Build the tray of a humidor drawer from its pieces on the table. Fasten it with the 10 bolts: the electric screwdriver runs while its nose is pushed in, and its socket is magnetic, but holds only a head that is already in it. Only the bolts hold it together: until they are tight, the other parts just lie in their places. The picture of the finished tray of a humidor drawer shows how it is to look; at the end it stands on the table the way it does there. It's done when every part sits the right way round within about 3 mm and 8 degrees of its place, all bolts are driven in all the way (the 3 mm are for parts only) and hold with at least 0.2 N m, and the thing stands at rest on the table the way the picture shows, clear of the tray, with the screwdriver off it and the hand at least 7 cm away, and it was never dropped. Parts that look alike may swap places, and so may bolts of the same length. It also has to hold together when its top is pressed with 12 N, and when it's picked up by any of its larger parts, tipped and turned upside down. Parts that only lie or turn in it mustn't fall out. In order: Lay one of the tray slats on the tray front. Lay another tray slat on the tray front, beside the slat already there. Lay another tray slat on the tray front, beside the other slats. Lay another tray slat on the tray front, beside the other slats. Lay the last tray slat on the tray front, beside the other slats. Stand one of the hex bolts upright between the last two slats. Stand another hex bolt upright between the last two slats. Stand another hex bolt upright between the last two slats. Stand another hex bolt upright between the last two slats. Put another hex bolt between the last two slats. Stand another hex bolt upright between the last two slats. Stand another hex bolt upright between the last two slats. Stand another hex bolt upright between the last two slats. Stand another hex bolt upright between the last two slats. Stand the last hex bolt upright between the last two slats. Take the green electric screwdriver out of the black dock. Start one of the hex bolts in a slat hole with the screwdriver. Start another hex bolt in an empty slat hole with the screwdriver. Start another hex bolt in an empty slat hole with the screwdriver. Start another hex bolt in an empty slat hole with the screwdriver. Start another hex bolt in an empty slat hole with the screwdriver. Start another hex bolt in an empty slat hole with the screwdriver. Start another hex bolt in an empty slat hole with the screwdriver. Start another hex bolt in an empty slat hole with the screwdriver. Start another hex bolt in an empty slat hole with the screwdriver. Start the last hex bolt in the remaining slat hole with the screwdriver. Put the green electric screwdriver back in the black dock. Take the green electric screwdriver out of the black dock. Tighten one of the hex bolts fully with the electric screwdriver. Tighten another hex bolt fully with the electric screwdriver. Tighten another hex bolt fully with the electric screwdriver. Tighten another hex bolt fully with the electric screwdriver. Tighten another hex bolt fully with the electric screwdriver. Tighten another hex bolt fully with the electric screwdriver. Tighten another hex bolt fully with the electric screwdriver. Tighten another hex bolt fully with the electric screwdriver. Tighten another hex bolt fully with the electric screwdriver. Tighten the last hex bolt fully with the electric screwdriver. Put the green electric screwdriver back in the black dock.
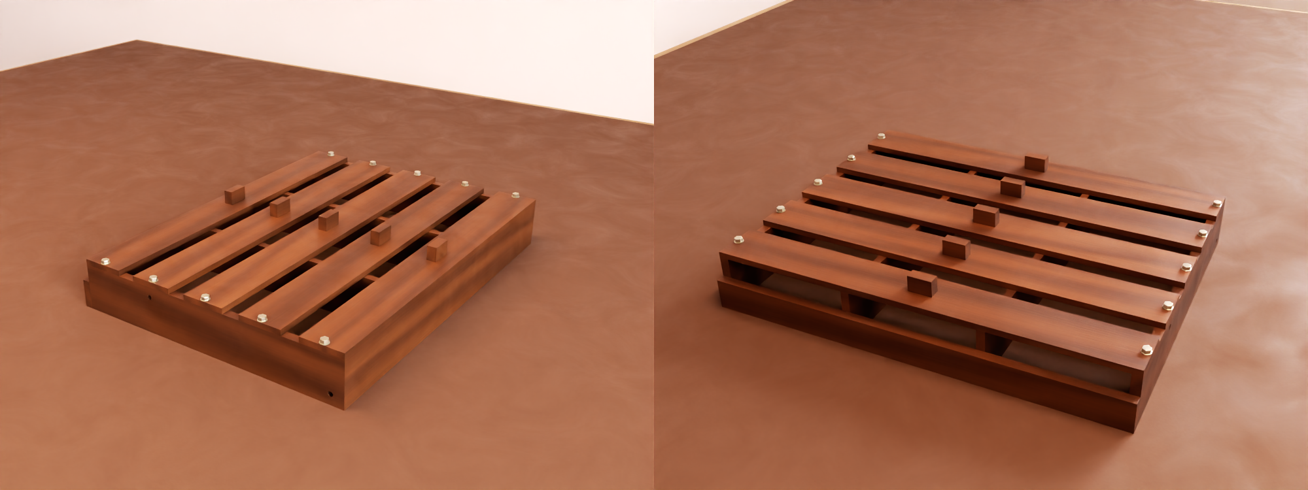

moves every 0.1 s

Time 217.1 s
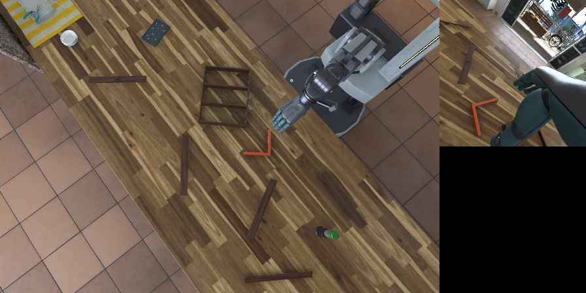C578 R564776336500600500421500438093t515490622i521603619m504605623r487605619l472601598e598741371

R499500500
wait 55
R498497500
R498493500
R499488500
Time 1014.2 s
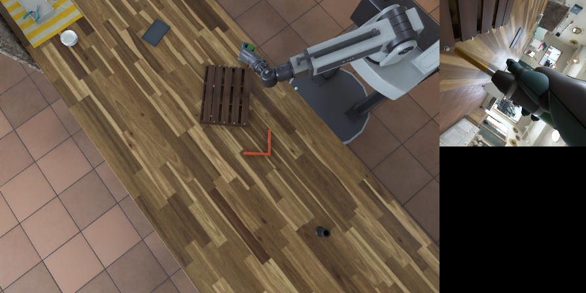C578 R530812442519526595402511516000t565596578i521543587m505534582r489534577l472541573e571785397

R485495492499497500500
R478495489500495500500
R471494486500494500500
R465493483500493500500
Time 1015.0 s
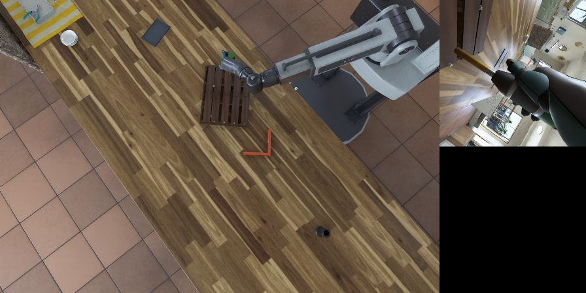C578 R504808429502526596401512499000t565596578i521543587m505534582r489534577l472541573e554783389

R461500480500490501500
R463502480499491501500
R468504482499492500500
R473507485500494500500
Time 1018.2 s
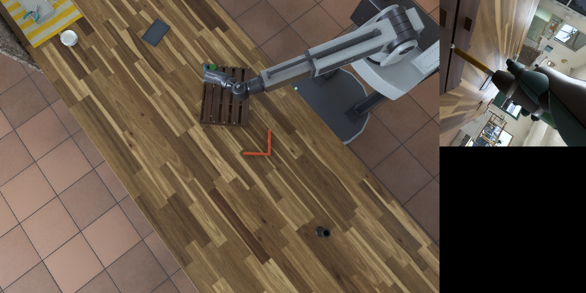C578 R484813418486526596402512483000t565596578i521543587m505534582r489534577l472541573e540788383

R500502501499506500500
R500503502500512500500
R501504501500514499500
R502503500499513499500
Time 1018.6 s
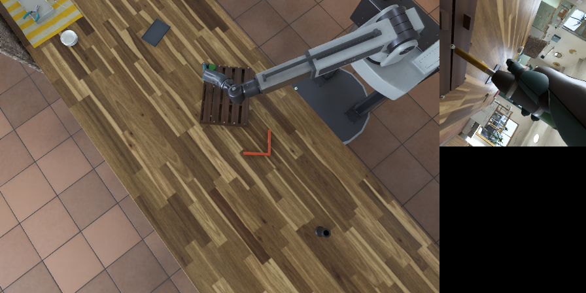C578 R485815419500526597401512497000t565596578i521543587m505534582r489534577l472541573e535789380

R502502500499508500500
R501502500
R501503500
R500502499
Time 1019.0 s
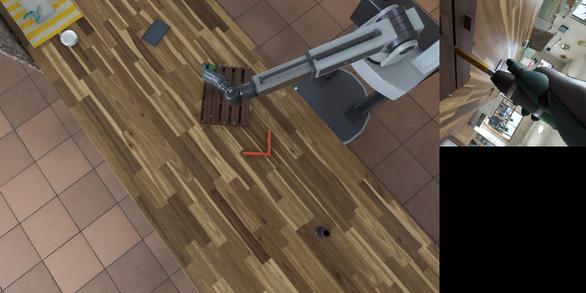C578 R486816420506526596401512503000t565596578i521543587m505534582r489534577l472541573e533790379

hold
hold
hold
hold
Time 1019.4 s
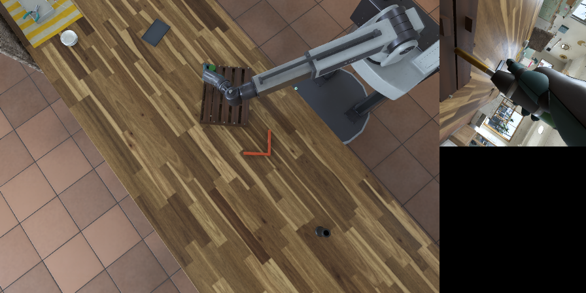C578 R485816419506527596401512503000t565596578i521543587m505534582r489534577l472541573e532790379

hold
R500500500500500500500
hold
hold
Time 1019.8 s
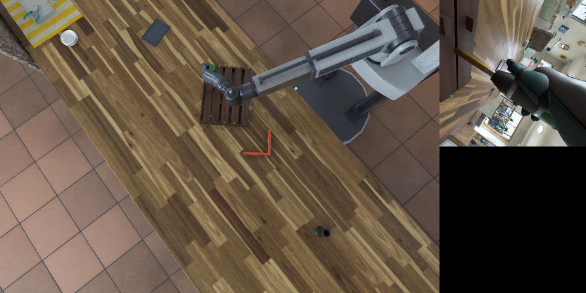C578 R485816419506526596401512503000t565596578i521543587m505534582r489534577l472541573e533791379

hold
hold
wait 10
R499500499
hold
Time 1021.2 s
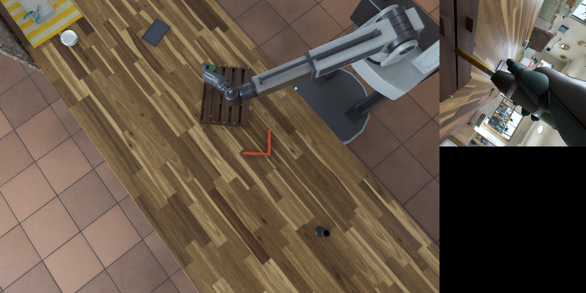C578 R485817419506526596401512503000t565596578i521543587m505534582r489534577l472541573e532791379

hold
hold
hold
hold
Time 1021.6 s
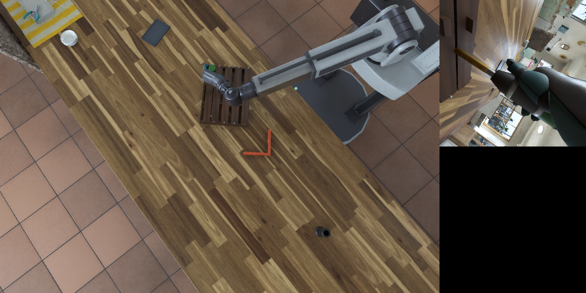C578 R485817419506526596401512503000t565596578i521543587m505534582r489534577l472541573e532791378

hold
hold
hold
hold
hold
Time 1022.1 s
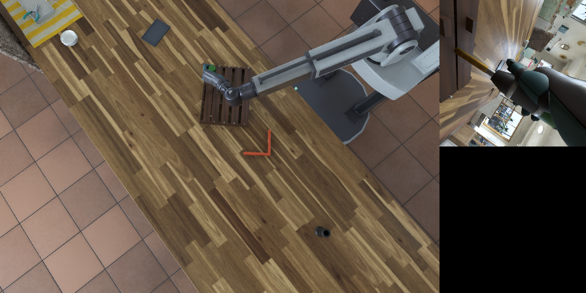C578 R485817419506526596401512503000t565596578i521543587m505534582r489534577l472541573e532791378

hold
hold
hold
hold
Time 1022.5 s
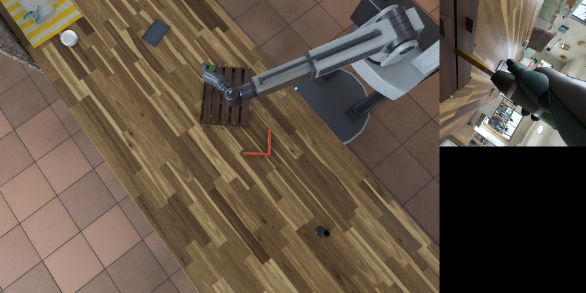C578 R485817419506526596401512503000t565596578i521543587m505534582r489534577l472541573e532791378

hold
hold
hold
R500499500
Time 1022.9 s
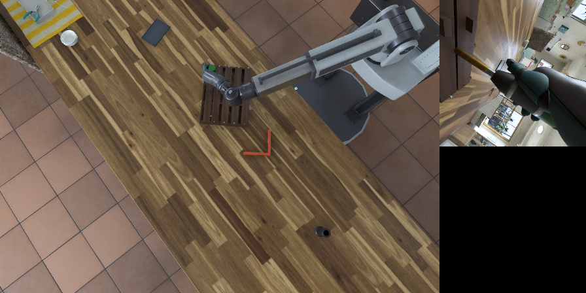C578 R485817419506526596401512503000t565596578i521543587m505534582r489534577l472541573e532791378

R500498500
R500496500
R500494500
R500493499
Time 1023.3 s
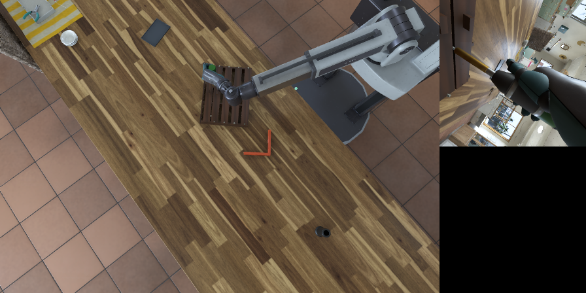C578 R485815419506526596401512503000t565596578i521543587m505534582r489534577l472541573e532790379

R501493499
R501493499
R500495500
hold
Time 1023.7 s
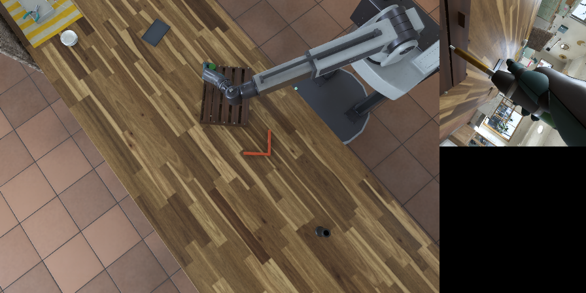C578 R486813419506526596401512503000t565596578i521543587m505534582r489534577l472541573e533787378

hold
hold
hold
hold
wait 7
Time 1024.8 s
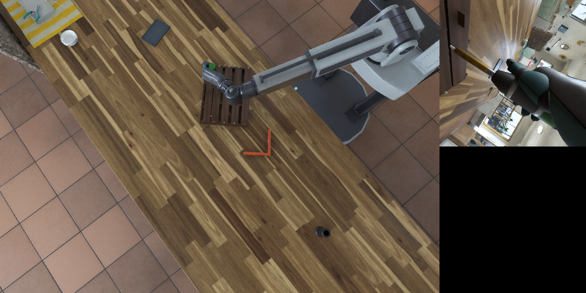C578 R486813419506526596401512503000t565596578i521543587m505534582r489534577l472541573e533787378

hold
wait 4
R500498501
R499495505
R498493512
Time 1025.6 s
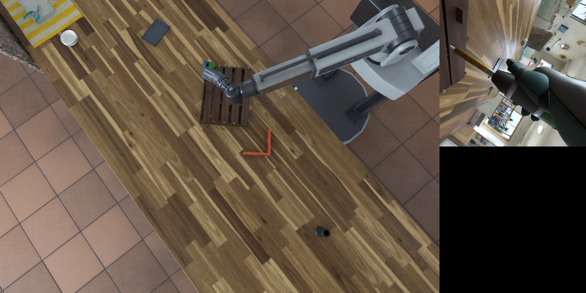C578 R485812421506526596401512504000t565596578i521543587m505534582r489534577l472541573e533787379

R497492523500499500500
R496492534500498500500
R495493544499498500500
R495495547499498500500
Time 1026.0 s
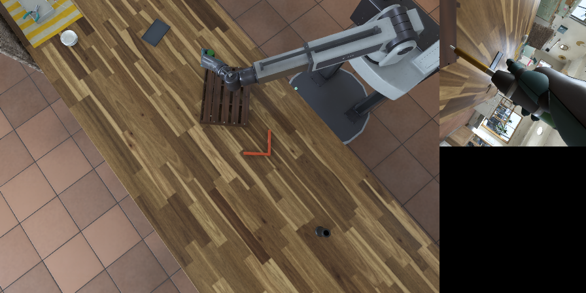C578 R483809436505526596401512501000t565596578i521543587m505534582r489534577l472541573e532784392

R496499541500498500500
R497504531
R498509517
R499510505
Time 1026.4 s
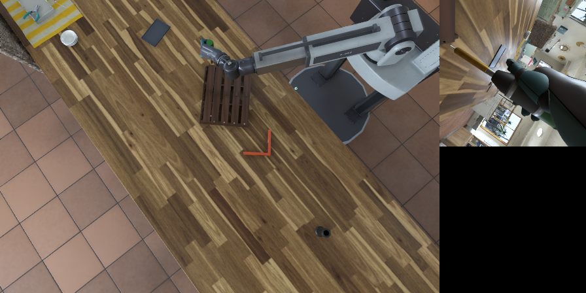C578 R482811448503526597401512500000t565596578i521543587m505534582r489534577l472541573e532786403

R499506500
R500502499499499500500
hold
hold
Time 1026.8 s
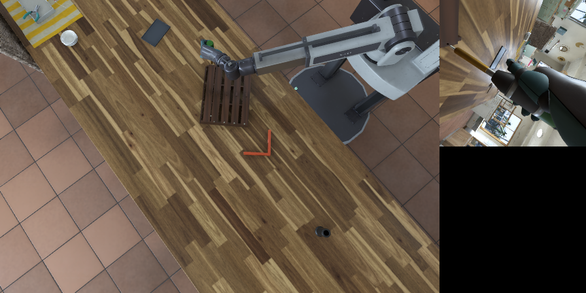C578 R482812448502526597401512499000t565596578i521543587m505534582r489534577l472541573e532787404

hold
hold
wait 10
R500501499
R500502499
